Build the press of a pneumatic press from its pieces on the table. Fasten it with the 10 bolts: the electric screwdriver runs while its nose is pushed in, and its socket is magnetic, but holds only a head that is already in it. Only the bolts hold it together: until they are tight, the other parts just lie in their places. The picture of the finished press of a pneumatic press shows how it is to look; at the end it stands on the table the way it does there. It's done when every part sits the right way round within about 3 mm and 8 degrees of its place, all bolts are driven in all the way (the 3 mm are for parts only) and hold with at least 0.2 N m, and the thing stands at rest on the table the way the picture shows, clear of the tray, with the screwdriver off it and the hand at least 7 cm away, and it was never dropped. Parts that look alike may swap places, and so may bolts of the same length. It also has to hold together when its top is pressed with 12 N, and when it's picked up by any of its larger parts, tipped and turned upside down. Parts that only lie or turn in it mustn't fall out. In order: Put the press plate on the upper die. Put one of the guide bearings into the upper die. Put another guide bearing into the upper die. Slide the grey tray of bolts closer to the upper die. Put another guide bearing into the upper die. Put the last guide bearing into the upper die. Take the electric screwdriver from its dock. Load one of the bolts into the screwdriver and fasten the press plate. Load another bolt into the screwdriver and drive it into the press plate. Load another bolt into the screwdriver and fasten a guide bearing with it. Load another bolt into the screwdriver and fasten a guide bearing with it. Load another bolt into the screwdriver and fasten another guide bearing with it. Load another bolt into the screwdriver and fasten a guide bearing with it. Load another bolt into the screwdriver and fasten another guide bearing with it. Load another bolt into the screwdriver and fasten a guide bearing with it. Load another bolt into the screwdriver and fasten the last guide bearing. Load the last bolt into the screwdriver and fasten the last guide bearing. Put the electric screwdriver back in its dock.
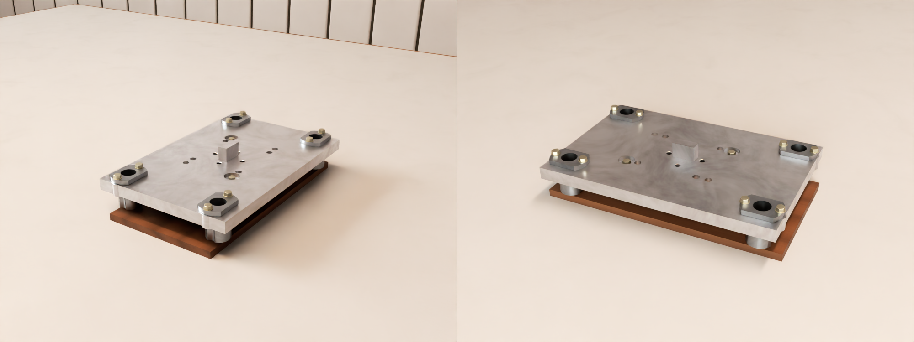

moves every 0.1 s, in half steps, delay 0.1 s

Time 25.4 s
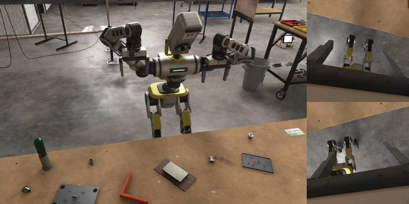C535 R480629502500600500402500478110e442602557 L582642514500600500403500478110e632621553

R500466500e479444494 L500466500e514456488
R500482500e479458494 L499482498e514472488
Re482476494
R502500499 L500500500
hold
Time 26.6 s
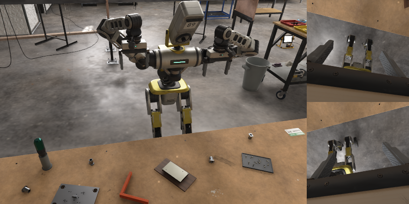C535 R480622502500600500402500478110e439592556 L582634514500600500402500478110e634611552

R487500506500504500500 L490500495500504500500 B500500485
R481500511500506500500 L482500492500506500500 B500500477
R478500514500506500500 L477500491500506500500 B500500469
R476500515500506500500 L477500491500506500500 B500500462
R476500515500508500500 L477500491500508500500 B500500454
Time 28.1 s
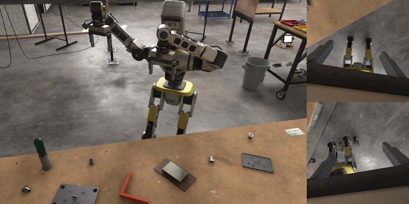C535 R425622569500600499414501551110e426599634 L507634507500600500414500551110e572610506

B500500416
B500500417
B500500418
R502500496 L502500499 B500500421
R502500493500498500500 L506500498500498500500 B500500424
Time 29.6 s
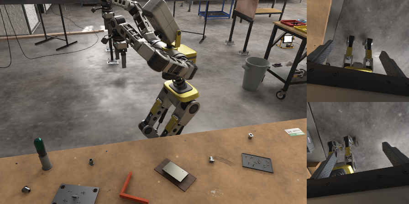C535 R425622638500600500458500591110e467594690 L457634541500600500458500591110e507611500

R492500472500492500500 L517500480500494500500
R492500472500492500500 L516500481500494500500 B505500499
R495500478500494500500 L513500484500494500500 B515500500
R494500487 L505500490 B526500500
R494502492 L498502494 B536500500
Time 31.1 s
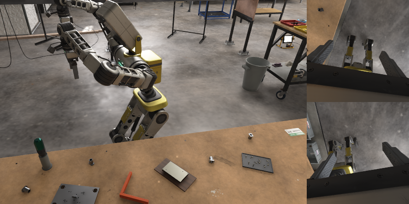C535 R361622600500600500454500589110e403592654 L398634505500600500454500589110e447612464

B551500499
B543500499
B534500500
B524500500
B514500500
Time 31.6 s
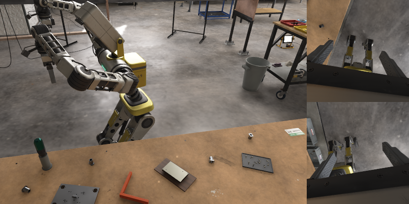C535 R342622591500600500455500589110e384592644 L378634495501600500455500589110e428612454

B505500501
R502500499500498500500 L504500499500498500500 B500500504
R499500493 L507500496 B499500509
R497500484500496500500 L508500491500496500500 B500500515
R496500480500496500500 L510500487500494500500 B501500521
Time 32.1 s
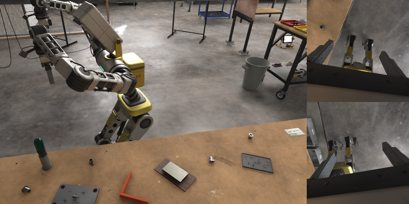C535 R340622586500600500451500587110e380592640 L380634492500600500451500587110e431612453

R496500480500496500500 L511500485500494500500 B501500527
R496500480500494500500 L512500487500496500500 B501500532
R497500479500494500500 L514500488500496500500e519496492 B500500537
R499500480500496500500 L514500488500496500500 B500500542
R500500482500496500500 L515500490500494500500 B500500547
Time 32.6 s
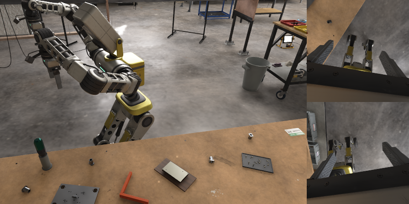C535 R337622566500600500437500577110e370590626 L393634480500600500437500577110e449612448

R500500482500496500500 L513500491 B500500551
R500500482500496500500 L513500491500496500500 B500500556
R501500483500496500500 L512500492500496500500 B500500560
R501500483498496501500 L512500492500496500500 B500500564
R503500485498496501500 L513500494500496500500 B500500568
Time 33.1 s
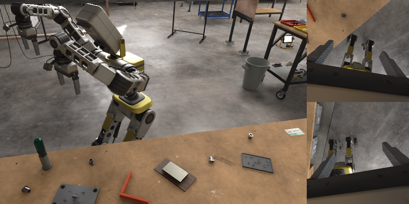C535 R340622536500600500419500559110e358589602 L415634468500600500419500559110e476613449

R504500486500496500500 L513498497500496500500e518494500 B500500571
R504500486500496500500 L513498497500496500500 B500500574
R505500488500496500500 L510500497 B500500577
R505500490 L510502497500498500500 B500500580
R505500490500498500500 L509500498500496500500 B500500582
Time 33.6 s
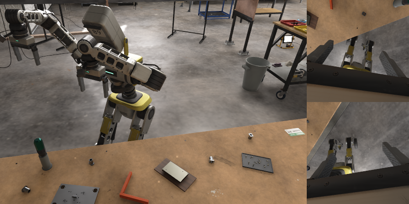C535 R353622502500600500405500531110e351588571 L446634460500600500405500531110e510612460

R505500493 L508500501 B500500584
R503500495500498500500 L507500502 B500500585
R505500496 L506500500 B500500586
R505500496500498500500 L504500499500498500500 B500500587
L503500500 B500500587
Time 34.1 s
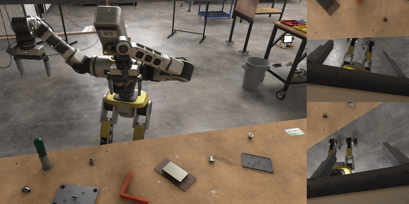C535 R378622472500600501400500498110e354588537 L480634464500600500400500498110e541613484

R502500499 B500500587
B500500586
B500500586
R498500501 B500500585
R497500503 L497498500 B500500583
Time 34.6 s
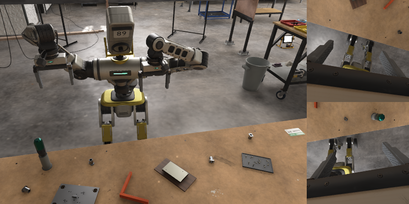C535 R411622453500600500406500466110e367588506 L510634477500600500406500466110e561613516

R494500502 L496498498500502500500 B500500581
R494500502499502498500 L495500497 B500500579
R494500502 L496500495500502500500 B500500577
R491498502500502500500 L495500494500502500500 B500500574
R489500502500502500500 L495500494 B500500570
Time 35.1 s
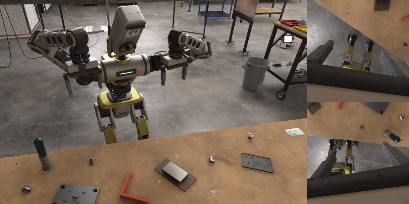C535 R442622445500600500419500441110e385588484 L531634496500600500419500441110e569612548

R487500500500504500500 L494500492500504500500 B500500566
R487500500500504500500 L492500491 B500500563
R487500500500504500500 L492500491500504500500 B500500559
R486500499 L492500491 B500500555
R483500499500504500500 L494500490500504500500 B500500551
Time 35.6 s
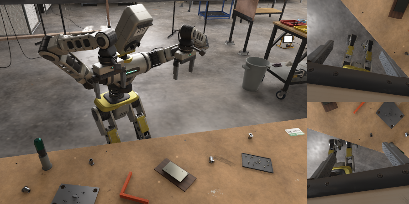C535 R466622445500600500433500426110e402589471 L542634513500600500433500426110e568612572

R483500499500504500500 L494500487 B500500546
R483500499500504500500 L494500487500504500500 B500500540
R482500497500504500500 L493500485500506500500 B500500535
R480500496500506500500 L491500484 B500500530
R480500496 L493500485500504500500 B500500525
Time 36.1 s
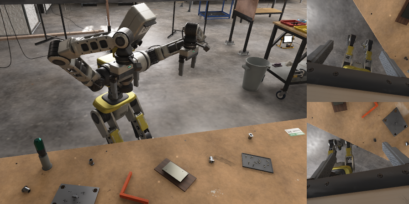C535 R478622447500600500440500420110e411590464 L547634522500600500441500419110e564612585

R480500496500504500500 L493500485502506499500 B500500519
R480500496500504500500 L494500484500506500500 B500500514
R479500494500506500500 L493500482500504500500 B500500508
R480500496500506500500 L493500482500504500500
R480500496500504500500 L493500485500504500500
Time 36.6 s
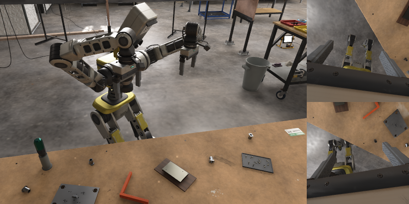C535 R478622447500600500440500420110e411591462 L547634522500600500441500419110e562611585

R485500497500504500500 L495500488499504498500
R493500498
L500500497
R500500500 Le502506493
hold
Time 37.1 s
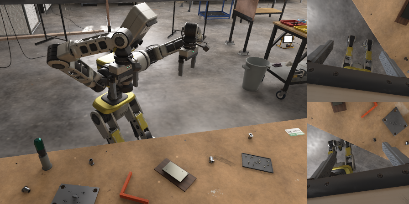C535 R475622447500600500439500421110e410592462 L546634521500600500439500421110e562611584

R497500500
hold
R500500500
R500500500
hold
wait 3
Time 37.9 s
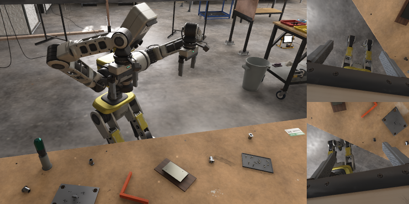C535 R475622447500600500439500421110e409592462 L546634521500600500439500421110e562612583

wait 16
R501500502502502496500
R503498503503504492500
R504498502504506489500e485502505
R505496503505508485500
R507494505508512482500e478504508
R507494505510514478500e474504509
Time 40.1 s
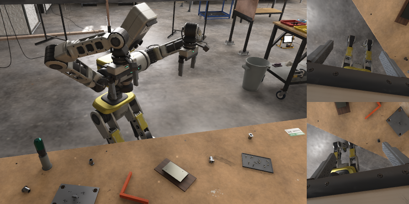C535 R476621447508600503436507424110e406593462 L546634521500600500439500421110e562612583

R510490505512514477500e470506508
R511486507515516471500e468510506
R512484505517518467500e462514508
R514478507520520465500e460518508
R515470505523522462500e461520507
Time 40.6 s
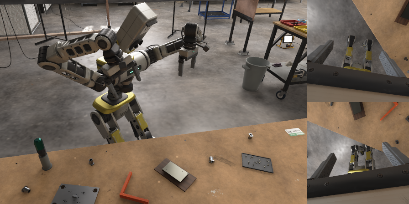C535 R479618449536592513431536438110e396596465 L546634521500600500439500421110e562612583

R517464504526524459500e460524508
R517458504532524457500e458530507
R514452501535526454500e457534505
R511444498538526452500e457536505
R508436494544526450500e459540504
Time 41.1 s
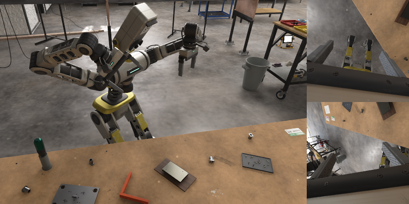C535 R483607450572565522442575469110e385604467 L546634521500600500439500421110e562612583

R502428487549524450500e462544501
R497424481554522449500e465548499
R491422474558522448500e469552498
R484422466564520448500e472556495
R478424459569516449500
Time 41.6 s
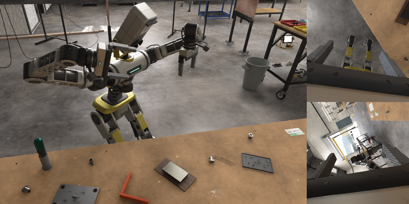C535 R482587445597511523483596522110e376617467 L546634521500600500439500420110e562612583

R474432451573512450500e484556487
R473440444576510453500
R474452438579506457500
R477466433583500458500
R484482429585496461500
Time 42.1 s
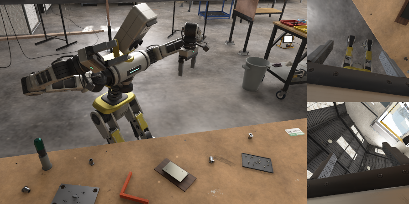C535 R475571431591459502523556580110e374632463 L546634521500600500439500421110e562612583

R496498430585494467500
R509514437586490471500
R524530445587486478500
R539542456585484485500
R550554466584482491500
